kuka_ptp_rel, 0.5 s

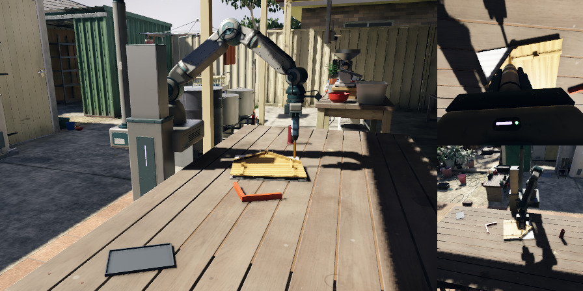R joints 82 45 -24 86 21 53 -27, -15 -582 149, 0 -2 -100, -100 -9 0, 32. Torso joints 517. Base. Camera -1405 -669 451, 93 28 -25, 28 -96 -1

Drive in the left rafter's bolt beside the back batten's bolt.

GRIP(22.2)
